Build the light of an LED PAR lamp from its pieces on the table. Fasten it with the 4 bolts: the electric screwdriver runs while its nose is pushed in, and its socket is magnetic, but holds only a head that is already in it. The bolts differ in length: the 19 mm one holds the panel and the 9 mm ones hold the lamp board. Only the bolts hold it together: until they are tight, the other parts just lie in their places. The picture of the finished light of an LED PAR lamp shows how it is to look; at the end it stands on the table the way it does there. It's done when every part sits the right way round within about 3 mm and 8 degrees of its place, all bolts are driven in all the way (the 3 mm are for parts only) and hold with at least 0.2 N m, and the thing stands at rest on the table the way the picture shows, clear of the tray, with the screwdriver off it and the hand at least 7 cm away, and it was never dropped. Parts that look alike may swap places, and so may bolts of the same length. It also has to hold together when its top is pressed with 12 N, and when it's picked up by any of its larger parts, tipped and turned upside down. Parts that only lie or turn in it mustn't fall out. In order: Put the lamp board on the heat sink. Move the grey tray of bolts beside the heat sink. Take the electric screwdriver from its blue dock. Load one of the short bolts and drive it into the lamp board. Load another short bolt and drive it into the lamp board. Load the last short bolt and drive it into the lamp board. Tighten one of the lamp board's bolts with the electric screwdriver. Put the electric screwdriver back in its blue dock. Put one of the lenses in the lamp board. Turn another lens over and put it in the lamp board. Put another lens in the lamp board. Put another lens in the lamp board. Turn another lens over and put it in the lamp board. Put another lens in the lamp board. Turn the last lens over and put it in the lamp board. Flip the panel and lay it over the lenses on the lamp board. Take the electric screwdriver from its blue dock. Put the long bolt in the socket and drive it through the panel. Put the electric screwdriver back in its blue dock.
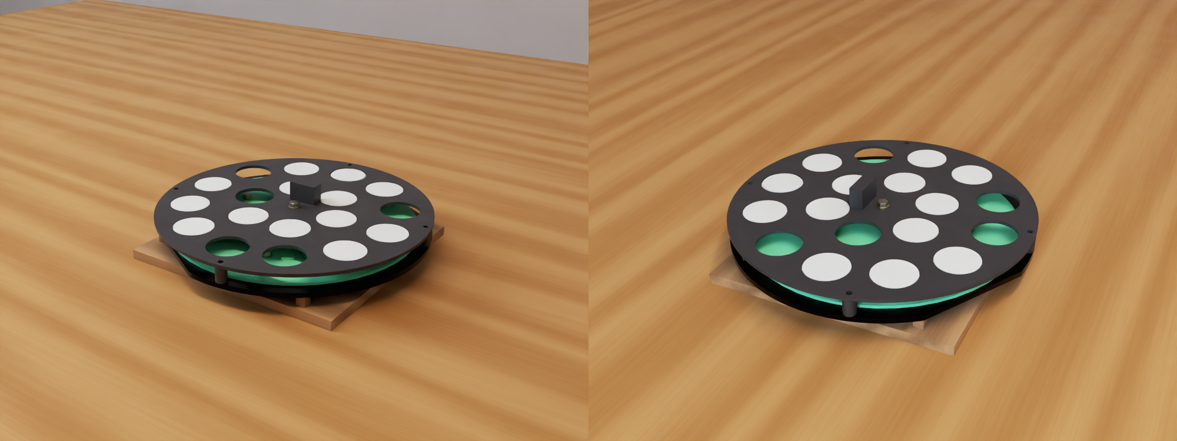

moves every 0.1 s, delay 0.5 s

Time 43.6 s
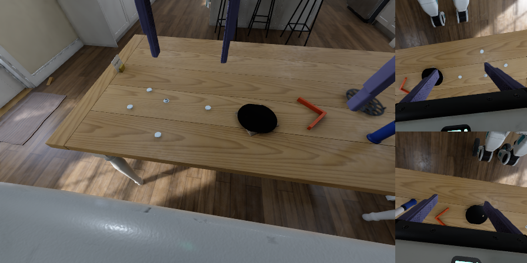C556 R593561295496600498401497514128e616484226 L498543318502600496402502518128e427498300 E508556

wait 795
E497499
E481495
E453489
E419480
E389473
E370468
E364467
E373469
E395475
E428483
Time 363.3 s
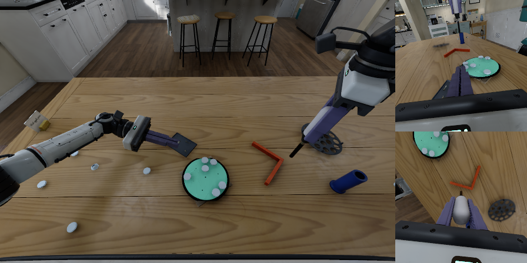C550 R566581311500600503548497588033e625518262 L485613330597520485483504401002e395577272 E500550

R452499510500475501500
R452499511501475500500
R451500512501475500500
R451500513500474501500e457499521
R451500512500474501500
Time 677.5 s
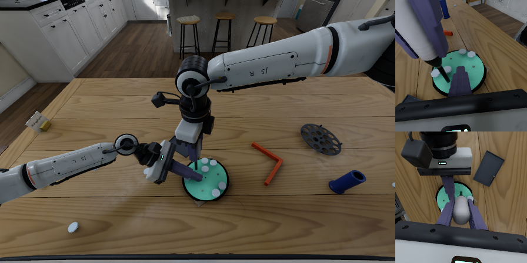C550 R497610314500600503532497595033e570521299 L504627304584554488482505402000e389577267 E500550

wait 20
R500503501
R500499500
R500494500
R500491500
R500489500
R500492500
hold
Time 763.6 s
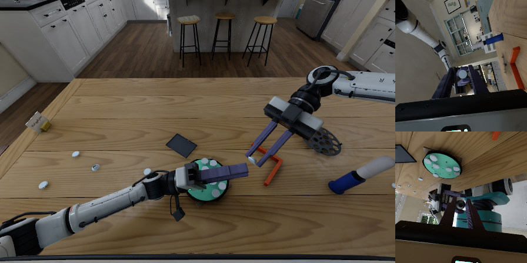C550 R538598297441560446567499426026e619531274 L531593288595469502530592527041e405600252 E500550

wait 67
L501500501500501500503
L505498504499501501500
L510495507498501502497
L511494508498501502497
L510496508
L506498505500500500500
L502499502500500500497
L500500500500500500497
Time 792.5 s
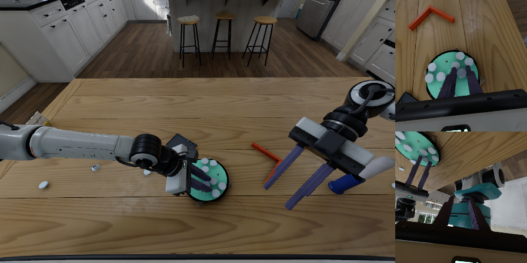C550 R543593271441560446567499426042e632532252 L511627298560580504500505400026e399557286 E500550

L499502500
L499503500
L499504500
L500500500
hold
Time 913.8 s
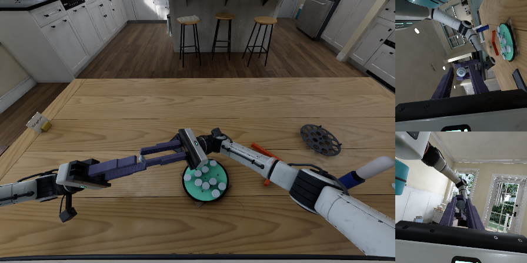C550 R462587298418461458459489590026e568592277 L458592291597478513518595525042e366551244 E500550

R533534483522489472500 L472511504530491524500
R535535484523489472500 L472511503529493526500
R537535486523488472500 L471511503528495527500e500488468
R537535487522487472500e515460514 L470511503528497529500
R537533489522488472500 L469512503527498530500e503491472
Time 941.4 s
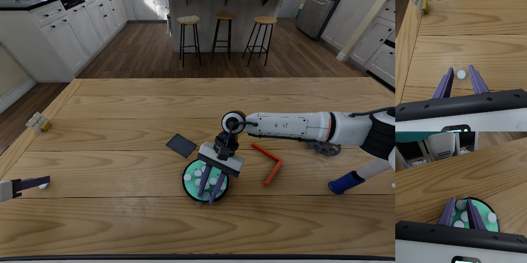C550 R504633282468581450413497550031e592557291 L359628301487580559599504516042e365525206 E500550

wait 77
R500497500 L500503500500500500503
R501491500 L499508500
R501485500 L499512500500500500497
R500481500 L499512500
R499479500 L500508500
R499482500 L500504499
R500488500
R500494500 L500500500500500500497
hold
L500500500500500500497
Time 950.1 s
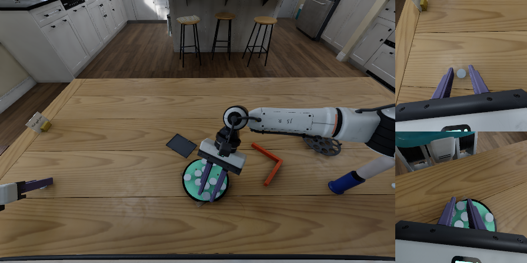C550 R504626282468581450413496550031e594553291 L358633301487580559599504516042e364528208 E500550

hold
L500500500500500500497
hold
L500500500500500500497
hold
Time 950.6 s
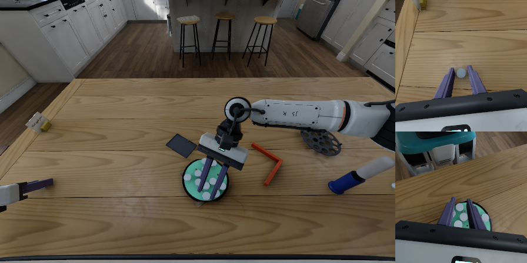C550 R504622282468581450413497550031e594552291 L358633301487580559599504516033e364528208 E500550

L500500500500500500497
hold
hold
hold
hold
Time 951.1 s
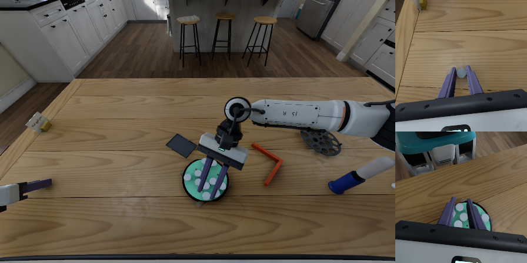C550 R504622282468581450413497550031e594552291 L358633301487580559599504516027e364528208 E500550

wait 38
R504498503500502499500 L500495500
R512494510500505497500 L502485500
R522488518501508494504 L509478499498504503500
R531484524501510493500 L520479499493513509500
R537483526501512492500 L531483499488522514500
R539484527500514491500 L541487498485528517500
R540485526500515491500e519481488 L546490497484531517500
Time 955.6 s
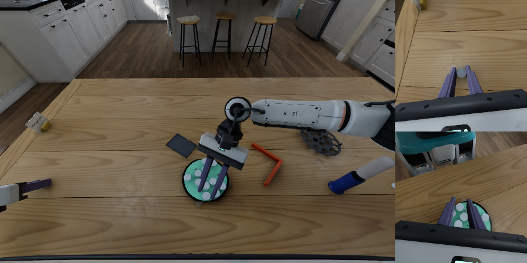C550 R505621283468581451414498552031e596551291 L358632301487580559599504516026e365527207 E500550

R542486525501516491500 L547492496484532516500e494515521
R544487524502516490500 L547493496483533514500
R544487522501517491500 L546494496483534513500
R545487521501517491504 L545494497483534511500
R547491519502518491500e517488482 L546495498483534509500
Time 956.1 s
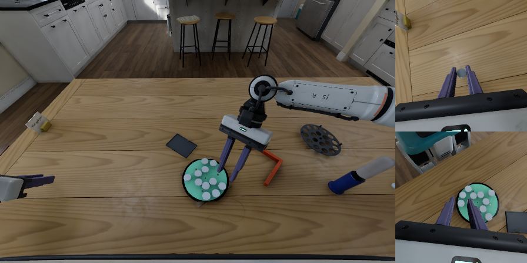C550 R523613298470586459429508570035e607542285 L375622301487587548594526478026e364523212 E500550

R548493516502518492500 L547496499482535508500e509550552
R550495513502519492500e518493478 L547498498482535507500
R551497511502520492500 L546499497482535505500
R550496510502520493500 L545497499483535503500
R551499508502520493500 L547498498483535500500e531515556
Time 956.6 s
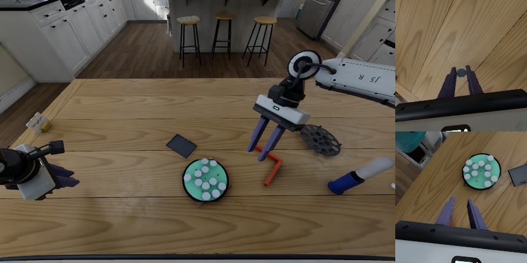C550 R547607311474592470457516589036e617536276 L404620301488596526553528420026e363541231 E500550

R551501507503520494500e514499477 L548499498482535499500e531496556
R550502505503520494504 L547499498482535497500e534484553
R550502504503520495500 L547500497482535495500e536480547
R550504502503520495500 L547502497483534493500e540486541
R551505501503521495500 L547503499483534491500e542491535
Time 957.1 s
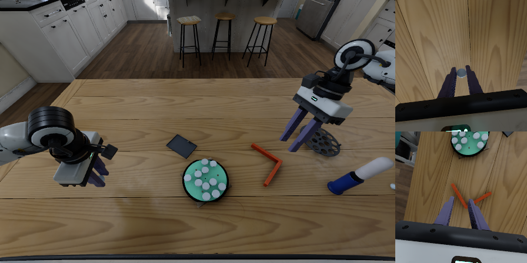C550 R575605319478596483495516599039e627535264 L433620298489599501487500401026e376561261 E500550

R551506498503521496500 L546504499483534490500
R551507496504521497500 L547504499483533488500e546503524
R550509494504520497500 L547505498482533486500e547501521
R549510493504519498500 L546506499483532484500
R548512491504519499503 L544508498484530483500
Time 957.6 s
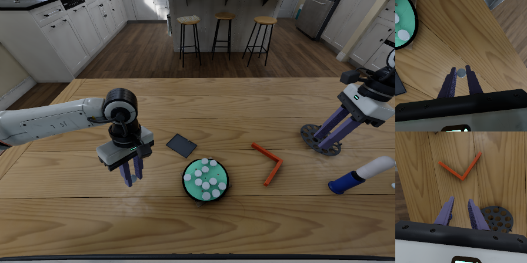C550 R604606322483599496534509593043e633534251 L460619294488596475428474435026e398553286 E500550

R546512489504519499500 L542508497484528483500e546506508
R545514486504519499500 L534510497488523486500
R545515485504519499500 L520514500494513492500
R543516483504518500503 L508514500498504496500
R541517482504517500497 L501507501
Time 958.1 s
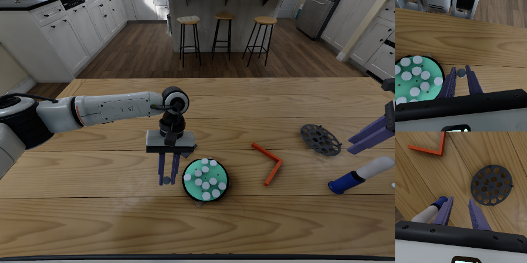C550 R632610320488599509568501574043e636537238 L484620291487586451401485499026e424557296 E500550

R540520479504516500500
R539521477504515501500
R535522478504514501500
R529522482504512501500
R520522487503509501500 L500501500
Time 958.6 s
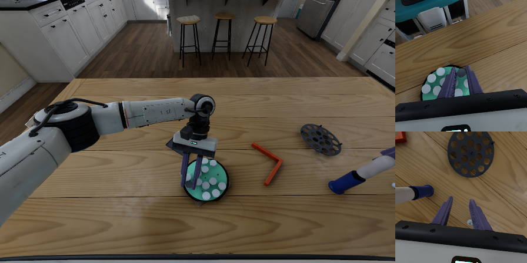C550 R658618313493598519589497545046e638538228 L495625290487580441404504527026e436559297 E500550

R511520492501504500500
R504515497
R501508500500500499503
hold
hold
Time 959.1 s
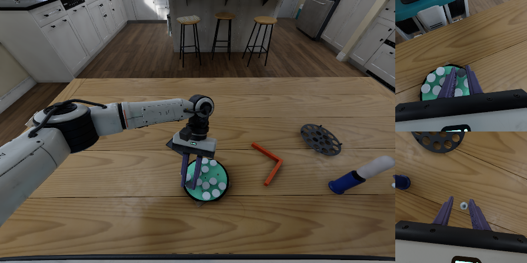C550 R677630302497596527598497520043e638539225 L495625290487580442404504527026e436559297 E500550

R500499500500500500497
hold
hold
hold
hold
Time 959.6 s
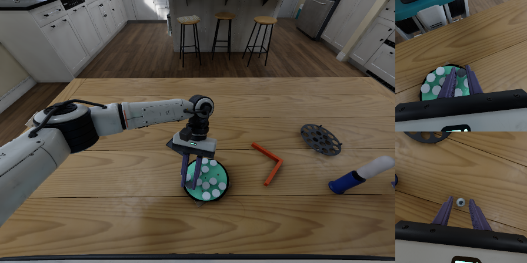C550 R679635300498596528598497518046e638540226 L495625290487580442404504527026e436559297 E500550

hold
hold
R500500500500500500503
hold
hold
hold
R500500500500500500503
R500500500500500500497
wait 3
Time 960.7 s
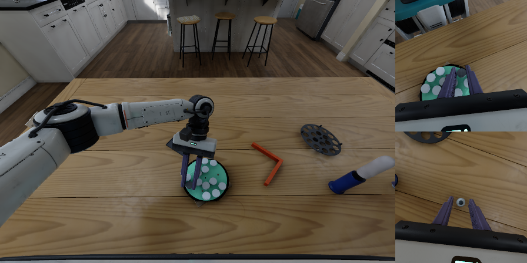C550 R679635300498596528598497518046e638540226 L495625290487580442404504527026e436559297 E500550

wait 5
R500500500500500500503
hold
hold
hold
R500500500500500500497
hold
hold
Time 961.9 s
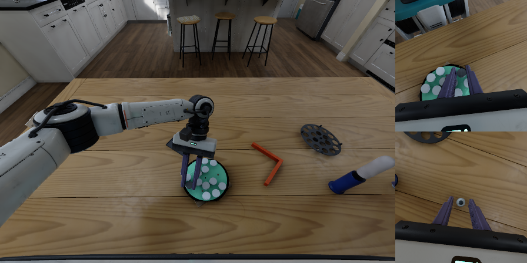C550 R679635300498596528598497518043e638540226 L495625290487580442404504527026e436559297 E500550

hold
hold
hold
hold
hold
R500500500500500500503
